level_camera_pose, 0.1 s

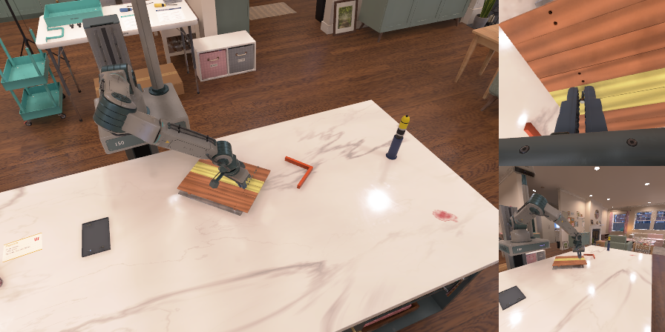R -39 968 873, 28 94 21, -78 9 62, 6. Base. Camera 1047, -1 70 71, 100 1 0
R490742468528594521422509562006 B500500500

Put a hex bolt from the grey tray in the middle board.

R490744468528593522422509562000
